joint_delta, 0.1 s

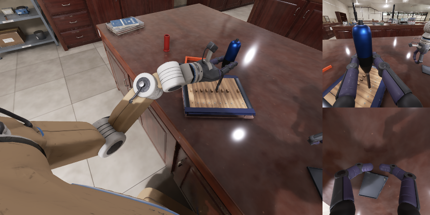R joints 75 14 4 18 -61 -87 102, 561 -346 65, 4 2 -100, 57 -82 0, 12, tips 0 -15 130, 0 14 131. L joints 32 2 -19 103 -30 -38 121, 576 18 260, 78 -62 -10, -62 -79 4, 24, tips 0 -6 151, 0 -47 156. Torso joints 434. Base. Head 28 50. Camera 97 35 538, 56 30 -77, 47 -88 0

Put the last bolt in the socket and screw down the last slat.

R508506498481527488477499t500500500i500500500 L501500500501500499500485t502447454i499574482 B500500500
